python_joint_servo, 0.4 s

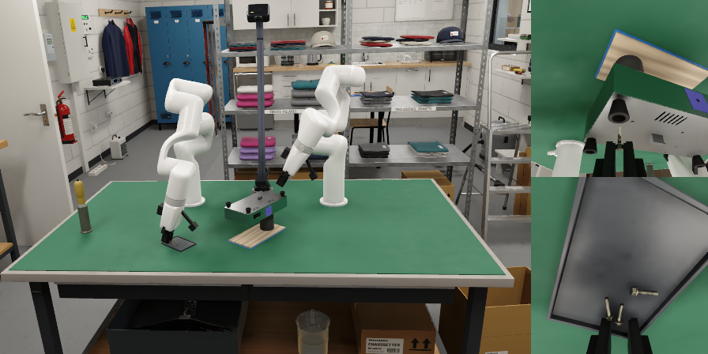R joints 51 21 -43 135 -4 36 -65, 478 -325 32, -7 -30 -95, 98 -21 0, 14. L joints 20 -25 1 150 39 56 78, 346 114 209, -9 -52 -85, 98 -18 1, 6. Camera 2058 201 797, -94 -8 -32, -8 100 -3
right.servo_j([0.885, 0.366, -0.747, 2.350, -0.078, 0.635, -1.140])
right.gripper.move(0.014)
left.servo_j([0.349, -0.444, 0.015, 2.612, 0.673, 0.975, 1.355])
left.gripper.move(0.006)

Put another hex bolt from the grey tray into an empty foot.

right.servo_j([0.882, 0.370, -0.744, 2.348, -0.073, 0.636, -1.136])
right.gripper.move(0.000)
left.gripper.move(0.000)
